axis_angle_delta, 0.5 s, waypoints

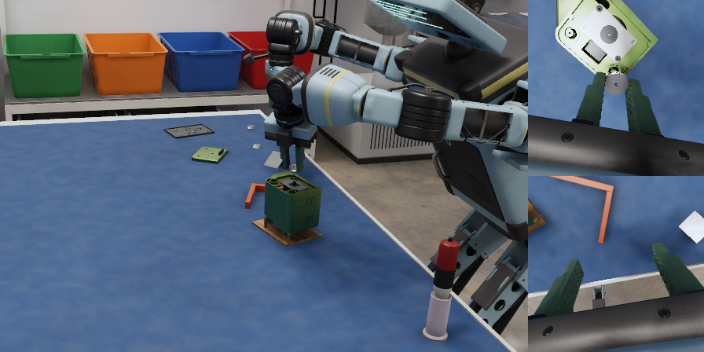R 473 -300 241, 0 0 -100, 1 -100 0, 76. L 545 22 203, -20 -19 -96, -71 70 1, 24. Base. Camera 1134 1500 807, -31 -88 -37, -95 31 5

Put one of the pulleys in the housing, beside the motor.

right position: 0.0 0.0 0.0
left position: 0.0 0.0 -3.7; rotation: -0.52 -0.40 0.75 0.7; gripper: 0.0
base: 0.0 0.0 0.0
